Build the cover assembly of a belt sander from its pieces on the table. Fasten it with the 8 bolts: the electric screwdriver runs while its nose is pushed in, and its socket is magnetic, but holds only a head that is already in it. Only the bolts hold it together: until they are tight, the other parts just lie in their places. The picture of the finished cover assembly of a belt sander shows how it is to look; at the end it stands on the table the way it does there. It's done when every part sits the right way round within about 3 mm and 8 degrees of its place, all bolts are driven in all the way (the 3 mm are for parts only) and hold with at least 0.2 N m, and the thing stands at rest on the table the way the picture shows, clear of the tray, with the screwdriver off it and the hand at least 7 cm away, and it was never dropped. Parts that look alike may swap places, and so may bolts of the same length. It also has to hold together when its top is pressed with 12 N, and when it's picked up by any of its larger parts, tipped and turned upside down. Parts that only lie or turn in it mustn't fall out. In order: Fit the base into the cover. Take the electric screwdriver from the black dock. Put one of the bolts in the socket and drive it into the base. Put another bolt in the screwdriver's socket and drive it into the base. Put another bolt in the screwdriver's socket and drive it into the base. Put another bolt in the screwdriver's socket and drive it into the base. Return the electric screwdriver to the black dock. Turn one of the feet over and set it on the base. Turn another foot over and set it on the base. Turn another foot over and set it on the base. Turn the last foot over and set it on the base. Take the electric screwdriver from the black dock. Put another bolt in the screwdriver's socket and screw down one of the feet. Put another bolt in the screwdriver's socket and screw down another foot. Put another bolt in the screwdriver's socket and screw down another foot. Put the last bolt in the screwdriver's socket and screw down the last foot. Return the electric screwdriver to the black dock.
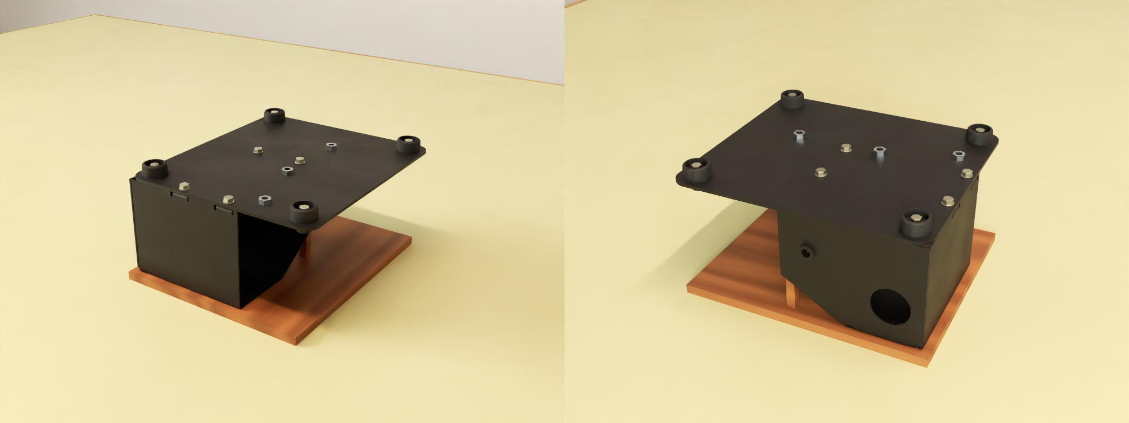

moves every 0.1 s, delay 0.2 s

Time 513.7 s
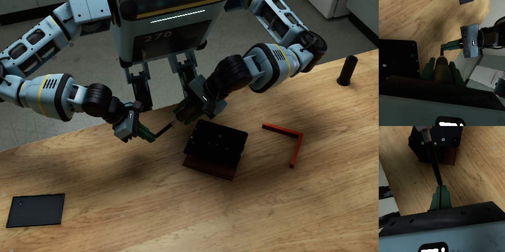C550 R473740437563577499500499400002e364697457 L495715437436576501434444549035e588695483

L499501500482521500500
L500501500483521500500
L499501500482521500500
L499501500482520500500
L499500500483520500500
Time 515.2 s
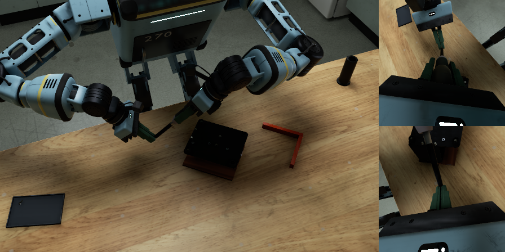C550 R473740438563577499500499400001e364697457 L494716438436577501538531587035e586699484

hold
Le497507500
hold
R500499500
hold
hold
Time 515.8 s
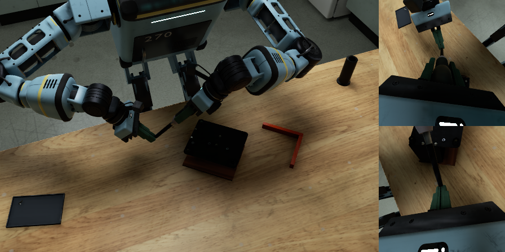C550 R474740438563577499500499400001e364697457 L494716438436577501539532587035e585701483

hold
hold
hold
hold
hold
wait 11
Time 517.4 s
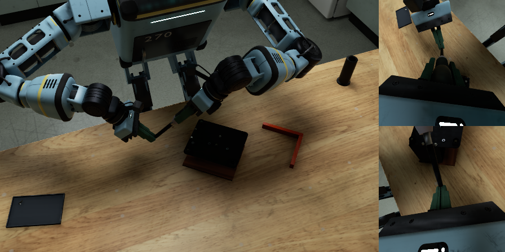C550 R474740438564577499500499400001e364697457 L494716438435576501538532587035e585701484

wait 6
R500500500500500500514
R500500500500500500511 L500499500
R500499500 L501498500
R495494500 L505494500
R487490498501501500500 L509489500500499499500
R476489493505506503500 L511482501503495496500
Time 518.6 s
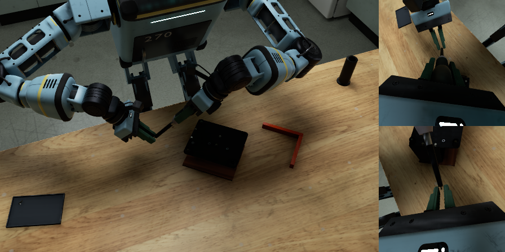C550 R473740438564577499500499400011e364697457 L494715438436577501539531587035e585701483

R466491486510513506500 L513476500507491492500
R458496480513518508500 L518475492510486487500
R454501478515521509500 L524478483512482484500
R452503476516524510500 L530483477512479483500
R452505474515526511500 L534487475511477482500
